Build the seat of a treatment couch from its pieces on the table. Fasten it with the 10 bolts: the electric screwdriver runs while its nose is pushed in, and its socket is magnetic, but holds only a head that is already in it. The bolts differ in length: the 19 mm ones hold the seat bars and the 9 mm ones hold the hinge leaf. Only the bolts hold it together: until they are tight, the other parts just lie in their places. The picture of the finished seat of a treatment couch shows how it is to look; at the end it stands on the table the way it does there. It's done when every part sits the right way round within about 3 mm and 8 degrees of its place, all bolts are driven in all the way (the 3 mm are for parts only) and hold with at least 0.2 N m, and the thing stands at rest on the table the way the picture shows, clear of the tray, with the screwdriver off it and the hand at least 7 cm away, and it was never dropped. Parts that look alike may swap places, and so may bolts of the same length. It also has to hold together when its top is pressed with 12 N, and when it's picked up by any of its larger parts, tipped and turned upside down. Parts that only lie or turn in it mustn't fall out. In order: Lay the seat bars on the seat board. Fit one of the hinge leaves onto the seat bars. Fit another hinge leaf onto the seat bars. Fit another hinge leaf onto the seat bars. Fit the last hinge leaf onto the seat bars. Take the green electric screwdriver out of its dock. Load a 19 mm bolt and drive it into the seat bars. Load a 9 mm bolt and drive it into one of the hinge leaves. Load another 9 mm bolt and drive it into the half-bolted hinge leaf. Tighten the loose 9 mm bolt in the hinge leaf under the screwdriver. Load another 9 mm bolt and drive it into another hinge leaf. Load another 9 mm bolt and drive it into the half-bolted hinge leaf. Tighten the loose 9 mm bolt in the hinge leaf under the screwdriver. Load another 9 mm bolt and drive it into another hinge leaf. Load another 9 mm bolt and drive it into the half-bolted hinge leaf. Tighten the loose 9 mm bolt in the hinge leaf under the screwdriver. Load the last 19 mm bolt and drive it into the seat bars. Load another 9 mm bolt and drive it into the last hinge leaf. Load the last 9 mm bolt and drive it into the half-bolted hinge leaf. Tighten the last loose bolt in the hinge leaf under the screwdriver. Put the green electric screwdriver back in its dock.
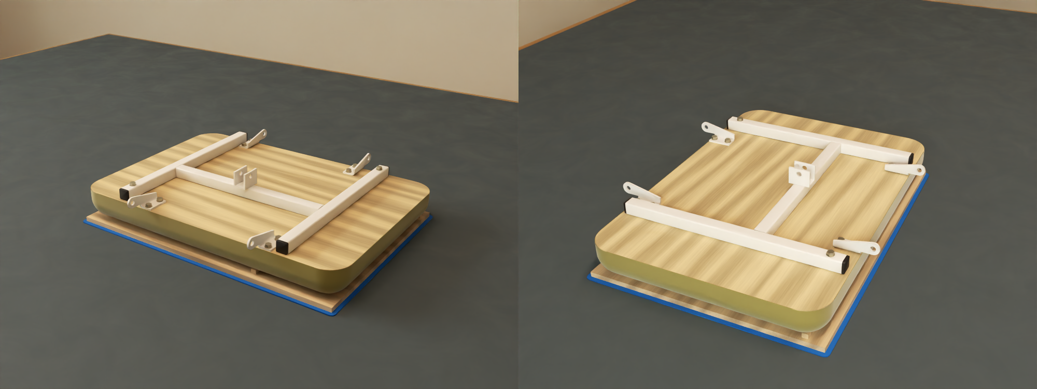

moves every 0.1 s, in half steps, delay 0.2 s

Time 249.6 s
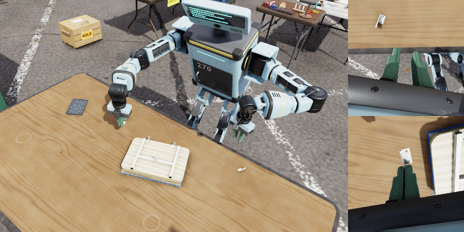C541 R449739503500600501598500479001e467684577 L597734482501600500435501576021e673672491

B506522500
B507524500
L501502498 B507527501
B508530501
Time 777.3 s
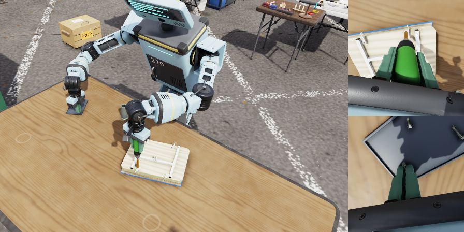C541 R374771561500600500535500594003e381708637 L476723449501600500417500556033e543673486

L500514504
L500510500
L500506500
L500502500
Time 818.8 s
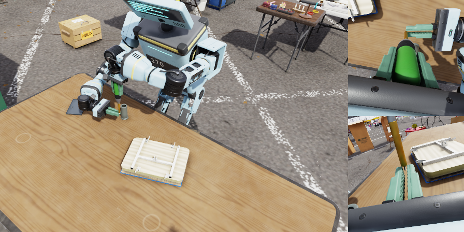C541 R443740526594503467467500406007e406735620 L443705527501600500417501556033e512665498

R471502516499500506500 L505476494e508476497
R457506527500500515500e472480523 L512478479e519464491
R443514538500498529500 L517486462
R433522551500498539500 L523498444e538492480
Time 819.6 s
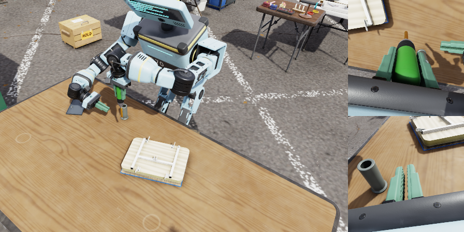C541 R421746542586540470473487405007e392725634 L450704510501600500418500557033e524662492

R423524564503488556500 L537520413e548508482
R425520565504486554500 L536518415
R422514566506484555500 L540520415
R422514566509482554500 L543522414
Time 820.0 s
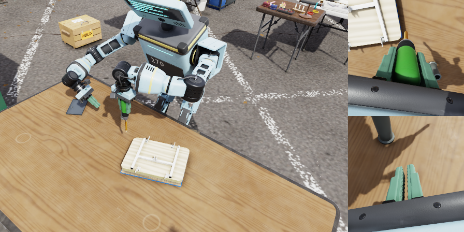C541 R405751555567570476486481403007e386717642 L457708493501600500417500557033e532664489

R420516567509482554500 L539520412
R420522567509482552500 L538520414
R417526564513482550500 L538520420e529504493
R425530554513484545500 L538520425
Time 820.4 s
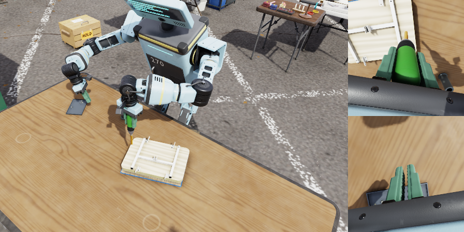C541 R388755569535593488507484401007e382707651 L466713474501600500418500557033e541667486

R441536544510486537500 L534522428
R460540530507490527500 L528522438
R476540520506494516500 L521524453
R487532510503496508500 L513518471
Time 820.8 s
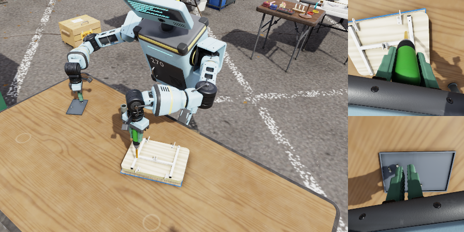C541 R372764581504600499522498402007e381703658 L475719457500600501418500557033e546670485

R494522504 L506512487
R499510502 L502506496
L500502500
hold
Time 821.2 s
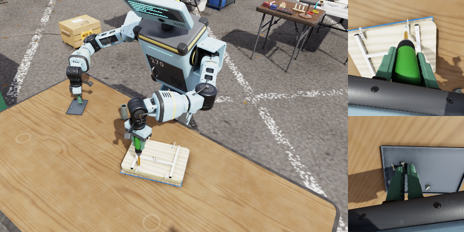C541 R370769582501600500524500403007e381704658 L477723452501600500418500557033e546672485

R500500500
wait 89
R498504499e498494499
R497508501500498500500
R497508503
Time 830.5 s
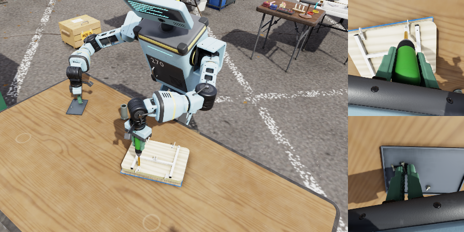C541 R370769582501600500524500403007e381704658 L477723452501600500417500556033e546672485

R497510503
R497508501
R502506501
R502504501
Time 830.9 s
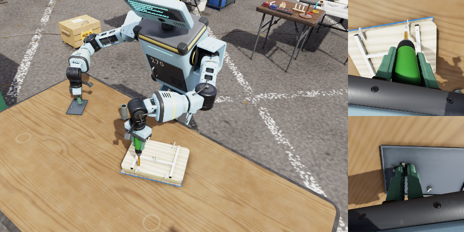C541 R370771583501600500524500403007e381704658 L477723452501600500417500556033e546672485

hold
hold
hold
hold
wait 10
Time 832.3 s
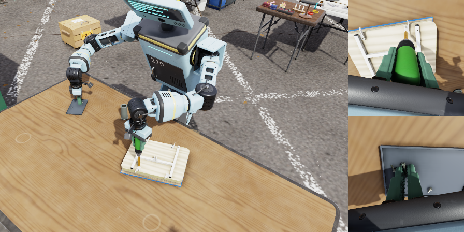C541 R370771583500600500524500403007e381704658 L477723452501600500417500556033e546672485

hold
hold
R502502501500500500503
R502502501500500500503
R502502501500500500497
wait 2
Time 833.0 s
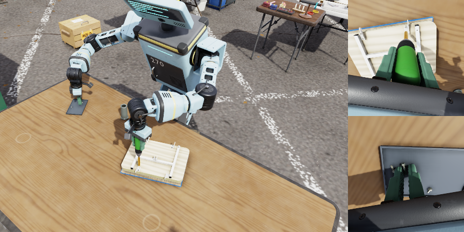C541 R370771583500600500524500403002e381704658 L477723452501600500417500556033e546672485

hold
hold
hold
hold
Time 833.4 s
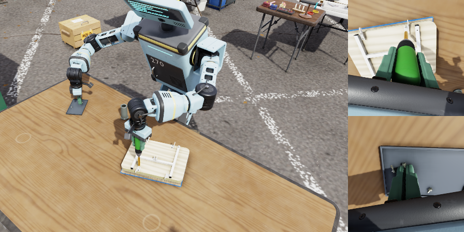C541 R370771583500600500524500403003e381704658 L477723452501600500417500556033e546672485

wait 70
L499500502
L499506506
L501510507
L502514505
L500514504
L498510504
